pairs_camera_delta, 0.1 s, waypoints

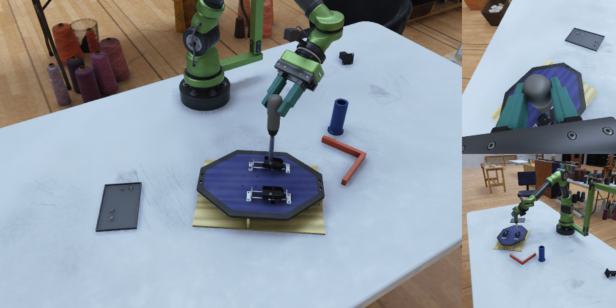R 99 -108 884, -56 83 -2, -72 -47 51, 34. Camera 768, -1 -73 -68

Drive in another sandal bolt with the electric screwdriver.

position x=+1 y=+6 z=+3 grip=-10
